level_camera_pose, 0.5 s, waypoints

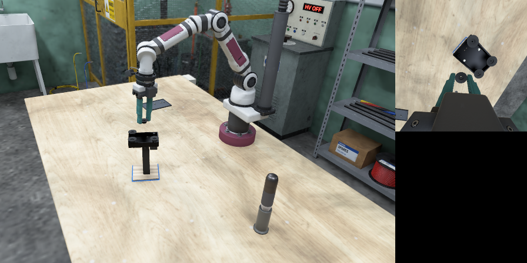R -167 526 975, -6 100 -4, -68 -7 -73, 29. Camera 728, 3 50 86, 100 -6 0
R458631494494600496432493427029

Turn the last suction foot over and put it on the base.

R468634487500600499432499427026
